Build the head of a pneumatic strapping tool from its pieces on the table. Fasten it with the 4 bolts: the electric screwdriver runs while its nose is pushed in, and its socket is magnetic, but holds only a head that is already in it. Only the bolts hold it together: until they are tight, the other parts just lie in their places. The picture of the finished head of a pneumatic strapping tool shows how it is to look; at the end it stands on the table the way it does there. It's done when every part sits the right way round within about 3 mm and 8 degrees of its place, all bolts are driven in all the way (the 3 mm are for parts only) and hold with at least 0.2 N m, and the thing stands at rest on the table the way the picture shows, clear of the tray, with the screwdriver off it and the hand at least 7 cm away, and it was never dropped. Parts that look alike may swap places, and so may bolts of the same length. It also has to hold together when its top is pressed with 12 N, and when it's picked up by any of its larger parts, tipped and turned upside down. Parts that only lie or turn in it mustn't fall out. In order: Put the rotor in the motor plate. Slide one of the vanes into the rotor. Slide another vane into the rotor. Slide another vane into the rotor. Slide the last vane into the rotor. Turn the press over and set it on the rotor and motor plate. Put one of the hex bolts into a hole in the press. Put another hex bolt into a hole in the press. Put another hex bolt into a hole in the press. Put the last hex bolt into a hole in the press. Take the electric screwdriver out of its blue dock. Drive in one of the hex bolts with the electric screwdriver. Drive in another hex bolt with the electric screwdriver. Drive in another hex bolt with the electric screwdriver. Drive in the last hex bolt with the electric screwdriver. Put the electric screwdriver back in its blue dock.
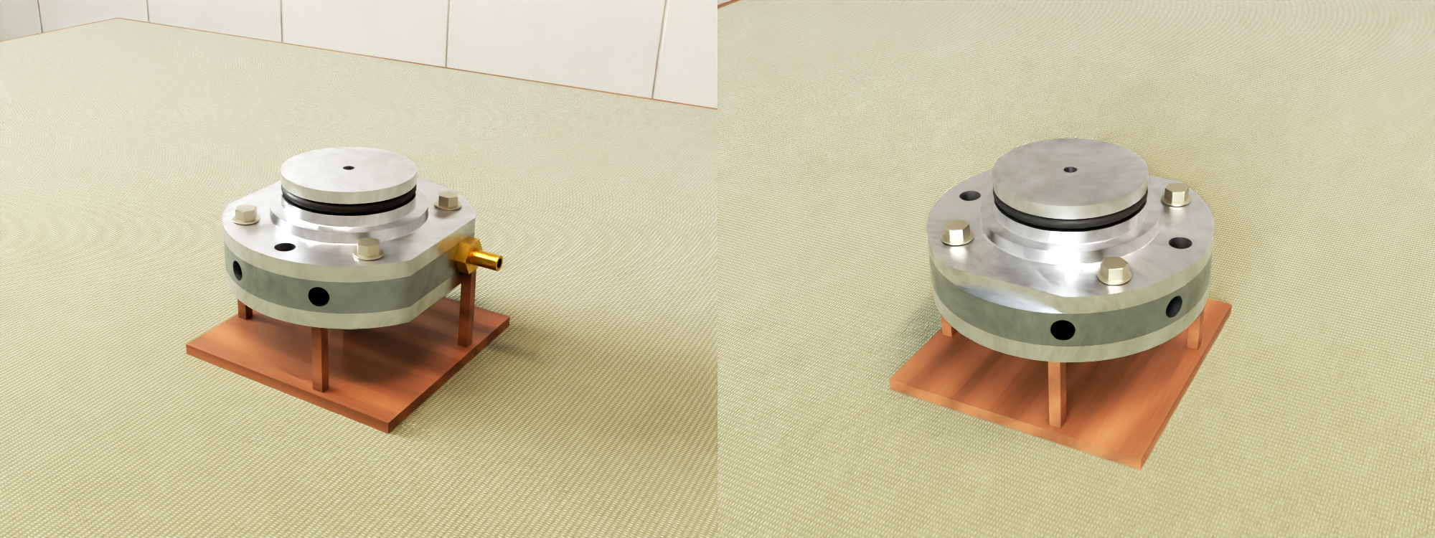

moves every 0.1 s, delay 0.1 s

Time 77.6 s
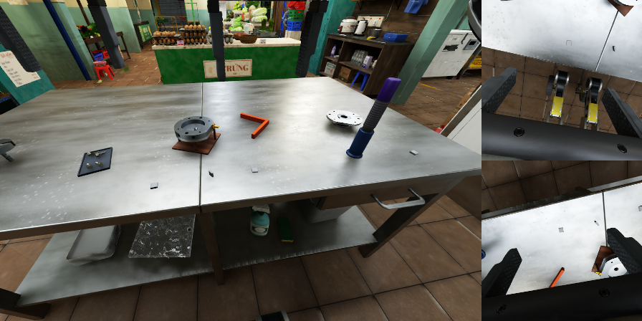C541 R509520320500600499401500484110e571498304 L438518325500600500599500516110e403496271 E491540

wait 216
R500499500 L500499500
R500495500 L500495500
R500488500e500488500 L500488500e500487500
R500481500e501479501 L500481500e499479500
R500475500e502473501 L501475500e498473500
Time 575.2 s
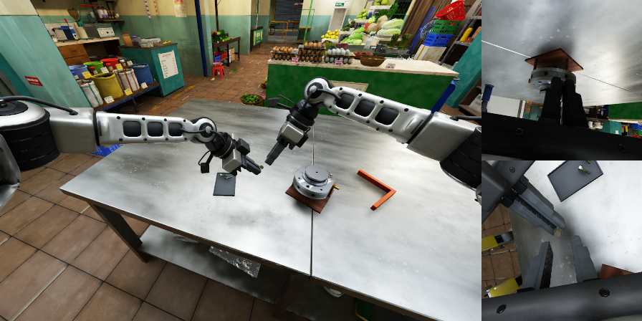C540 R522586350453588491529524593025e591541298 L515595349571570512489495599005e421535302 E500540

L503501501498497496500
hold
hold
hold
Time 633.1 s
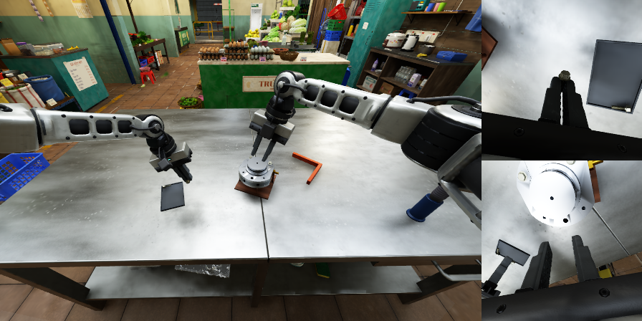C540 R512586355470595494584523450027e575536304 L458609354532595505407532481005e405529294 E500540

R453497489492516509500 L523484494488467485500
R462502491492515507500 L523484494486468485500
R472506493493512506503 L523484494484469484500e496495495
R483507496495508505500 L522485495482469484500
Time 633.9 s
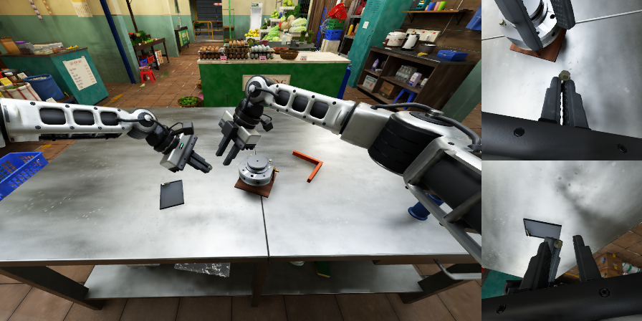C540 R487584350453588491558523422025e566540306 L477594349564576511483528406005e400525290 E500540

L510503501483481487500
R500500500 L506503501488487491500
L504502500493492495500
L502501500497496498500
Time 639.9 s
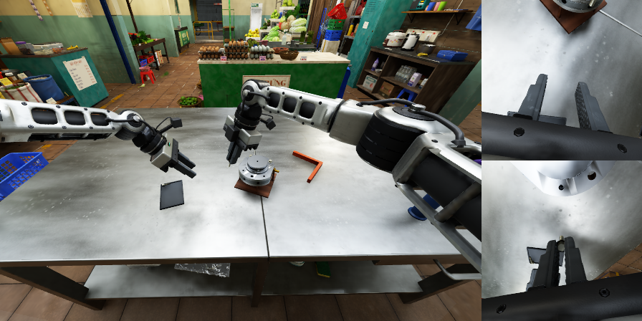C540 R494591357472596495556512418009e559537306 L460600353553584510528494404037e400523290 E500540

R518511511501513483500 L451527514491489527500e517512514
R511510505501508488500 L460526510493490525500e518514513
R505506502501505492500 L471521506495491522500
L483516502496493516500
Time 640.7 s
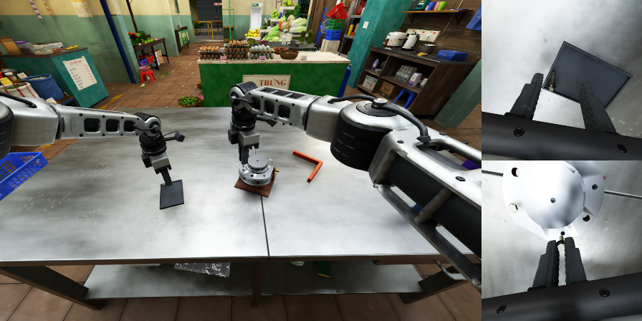C540 R503597362500600499539499408009e548536306 L435616359500600500551500414047e412528298 E500540

L500500500500500500500
hold
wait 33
R500501500
R500503499
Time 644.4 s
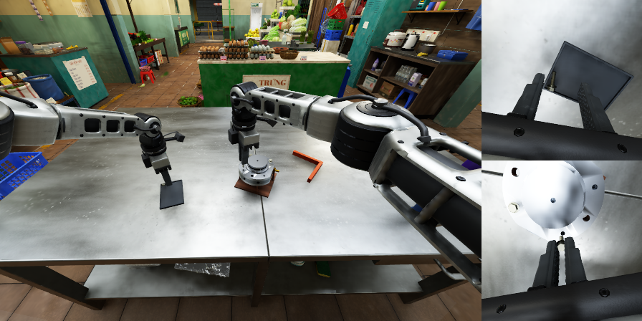C540 R503597362499600499539499408009e548536306 L435616359500600500551500414044e412529298 E500540

R500505499
R501505499500501500500
R501505499
R500505499
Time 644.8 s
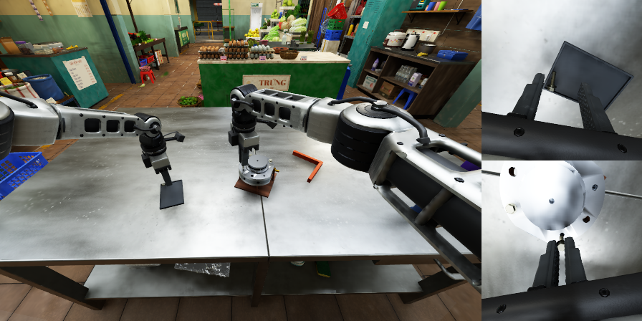C540 R503598361499600499538499408009e548537306 L435616359500600500551500414044e412529298 E500540

R500504500
hold
R500501500
hold
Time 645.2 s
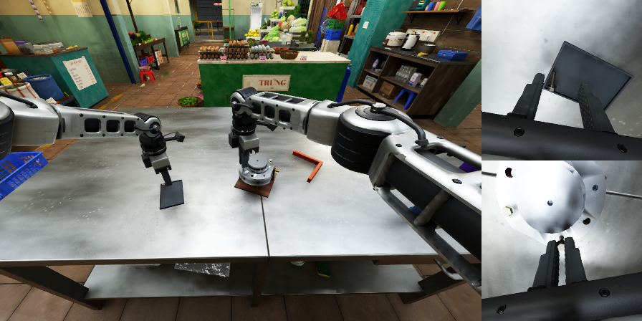C540 R503600361499600499538499408009e548538306 L435616359500600500551500414044e412529298 E500540

R500501500
R500502500
R500502500
R500503500
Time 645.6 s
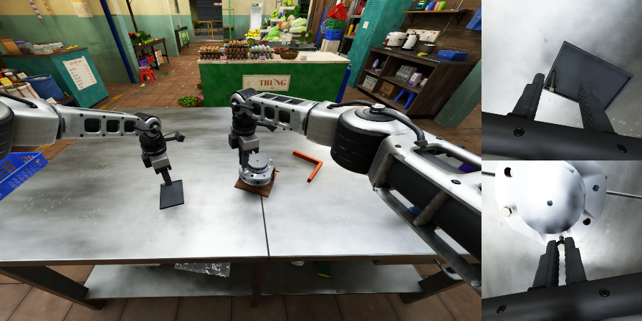C540 R503600361499600499538499408009e548538306 L435616359500600500551500414044e412529298 E500540

R500504500
R500506500
R500506500
R500505500
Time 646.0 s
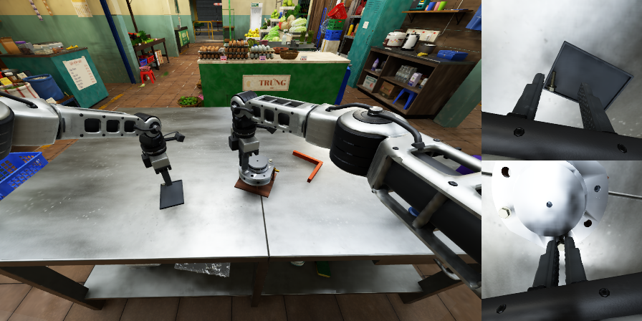C540 R503602361499600499538499408009e548539306 L435616359500600500551500414044e412529298 E500540

R500504500
R500503500
hold
hold
hold
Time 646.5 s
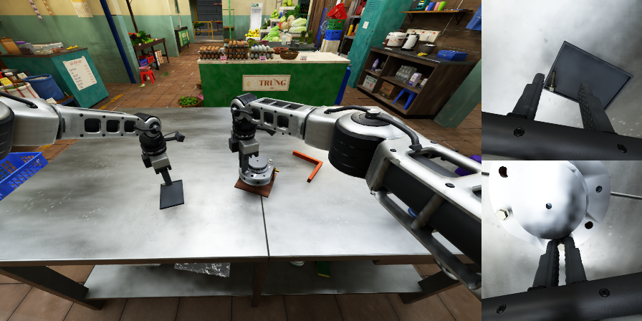C540 R503604361499600499538499408009e548540306 L435616359500600500551500414044e412529298 E500540

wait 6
R500501500500500500514
R500501500500500500510
hold
R500500500
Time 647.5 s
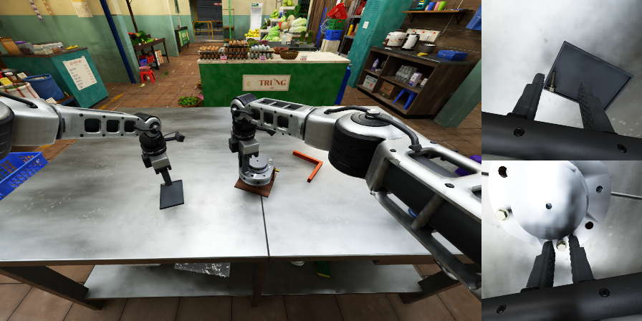C540 R503604361500600499538499408019e548540306 L435616359500600500551500414044e412529298 E500540

R500499500
R500495501
R501491501
R501486500
R500484499
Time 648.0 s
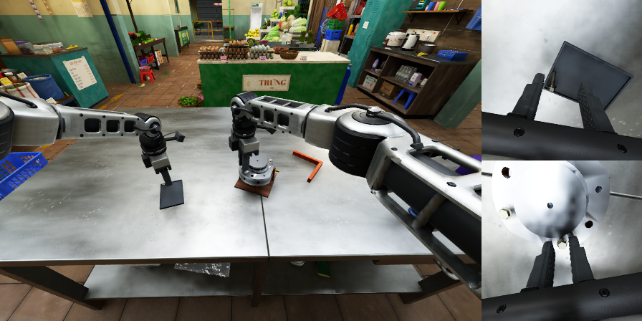C540 R503602362500600499538499408019e548539306 L435616359500600500551500414044e412529298 E500540

R500487499
R500492500
R500496501
hold
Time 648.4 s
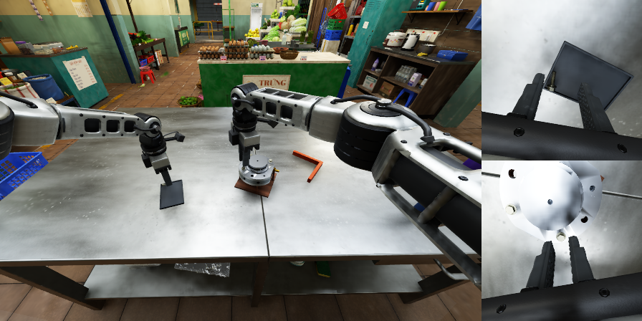C540 R504597361500600499538499408019e549536306 L435616359500600500551500414044e412529298 E500540

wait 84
L500500500500500500494
L499501501
L498503501500499500483
L497504501500498500500
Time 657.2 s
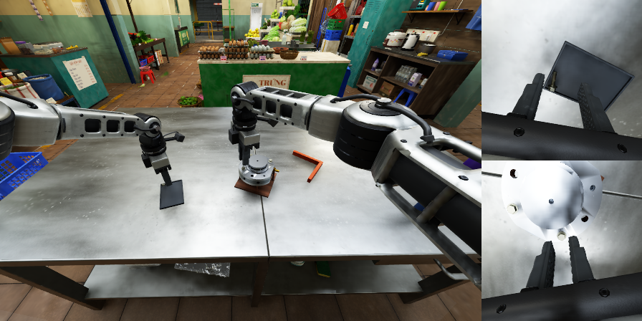C540 R503596361500600499538499408019e549536306 L435616359500600500552500414044e412529298 E500540

L496504502500498500472
L496504503500498500500
L496504502500499500495
L497505502500499500500
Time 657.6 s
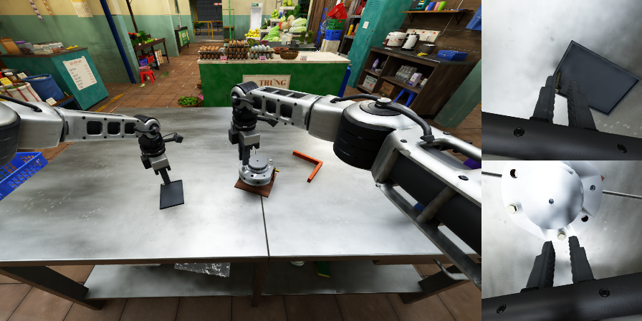C540 R503596361500600499538499408019e549536306 L433618360500600500554500416011e413530298 E500540

L499506501
L500506501
L500505500
L500505500
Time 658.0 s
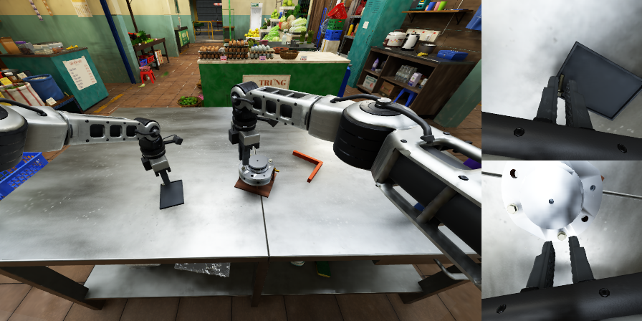C540 R503596361500600499538499408019e549536306 L432620360500600500555500416011e413532299 E500540

L500506500
L500505500
L500503500
hold
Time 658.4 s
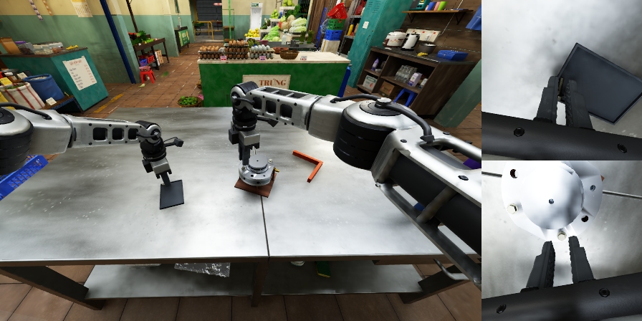C540 R503596361500600499538499408019e549536306 L433622360500600500555500416011e414534299 E500540

hold
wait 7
L500500500500500500489
hold
hold
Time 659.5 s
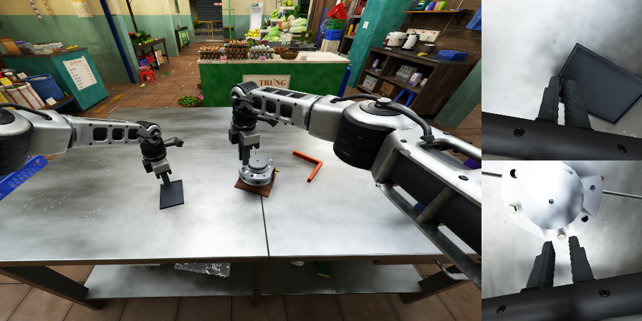C540 R503596361500600499538499408019e549536306 L433622360500600500555500416005e414534299 E500540

hold
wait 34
R498498498500499502500 L500498500
R494494495500497504503 L500495501
R489487491499495509500 L501490500500502499500
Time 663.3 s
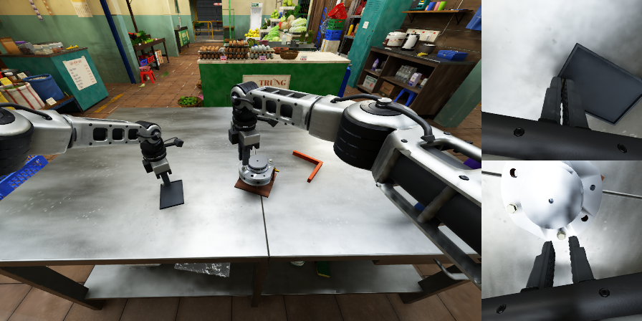C540 R503596361498600499539499408019e550536306 L433622360500600500555500416005e414534299 E500540

R483479487499492514503 L503485498501507498500
R478476483499489518500 L508484497501515497500
R473478480499487521500 L513484497502524495500
R475485482500488521500 L517487496503532493500
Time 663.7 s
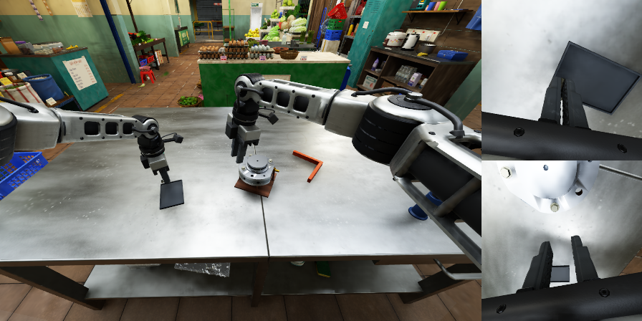C540 R496588356480598497549507413025e558534307 L434617360503600501545500411005e411530298 E500540

R481492488501490519500 L519489495505536491500
R487499493501493514500 L520490495506538491500
R492503497500496509500 L521490495508539492500
R496503499500498504500 L521490494509539492500
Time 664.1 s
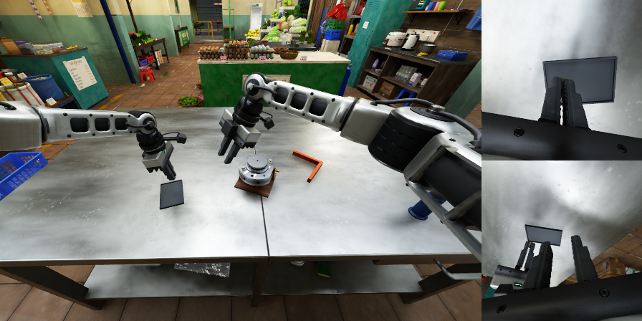C540 R488584350455589493557522421025e566539306 L442611358516599503495504400005e407530295 E500540

R499501500500499502500 L520490494511538492500
L520489495512538492500
L521489494513538493500
L521488494514537493500
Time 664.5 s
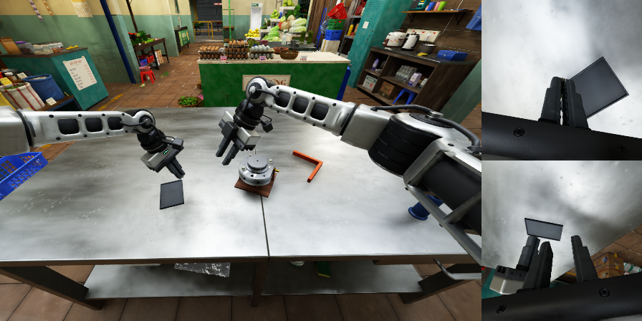C540 R487585350452587492558525422025e566540306 L451607356530595506443522421005e402531292 E500540

L520488495516536493500
L520488495518536493500
L521488495519536493500
L520488495519535494500
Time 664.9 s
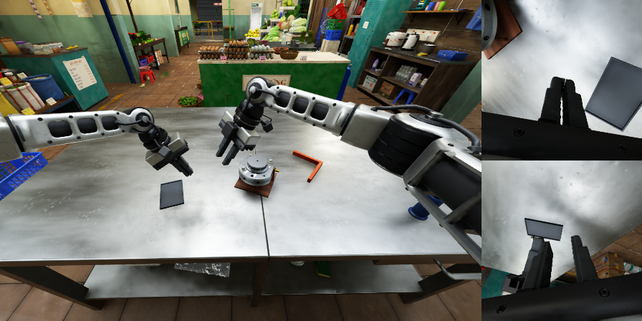C540 R487585350452587491558525422025e566540306 L460602353543590508415543469005e399534290 E500540

L520488495521534494500
L521488494522533494500
L520488493523532494500e496505496
L520488495525531494500
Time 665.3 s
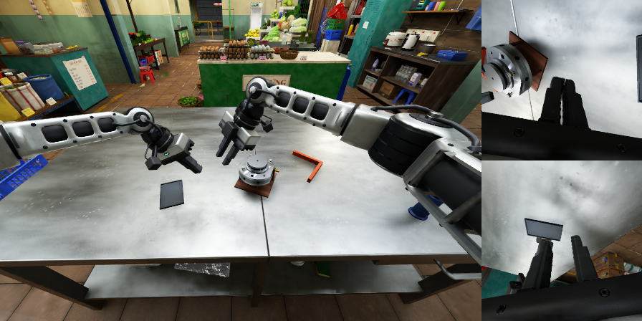C540 R487585350452587491558525422025e566540306 L469596351555583510419551528005e397537288 E500540

L519490496526531495500
L517494497527530495500
R500500500 L515497499528529495500
L512501499526526496500
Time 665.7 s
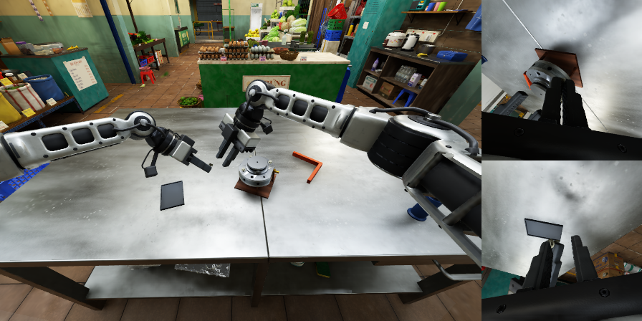C540 R487586350452587491558525422025e566541306 L477593349566574512447535577005e396543286 E500540

L510504501524522496500
L507504501518516497500
L504503500512511498500
L502501500506506499500
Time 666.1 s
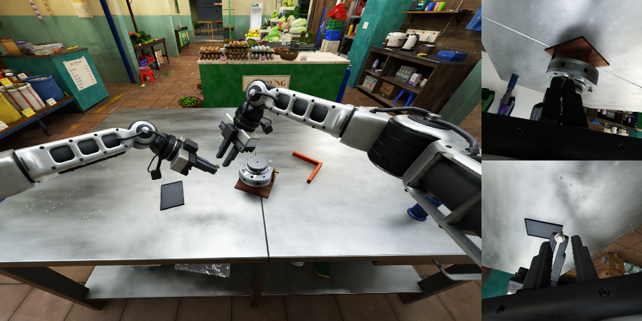C540 R487586350452587492558525422025e566541306 L481594349575565513477506597005e396549285 E500540

hold
L500500500501500500500
hold
hold
